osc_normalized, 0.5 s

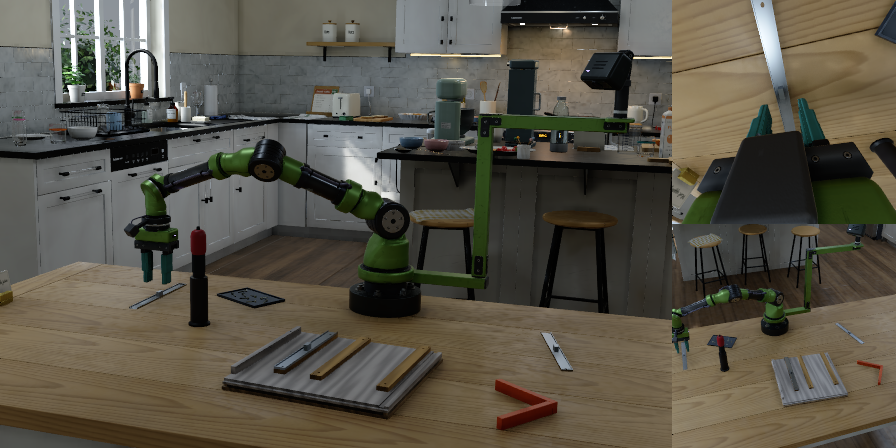R 115 -543 810, 0 -1 -100, 1 100 -1, 40. Camera 1947 514 1327, -93 -31 -18, -31 95 2

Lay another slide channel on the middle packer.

[-0.016, -0.002, 0.008, 0.000, 0.000, 0.000, 0.15]
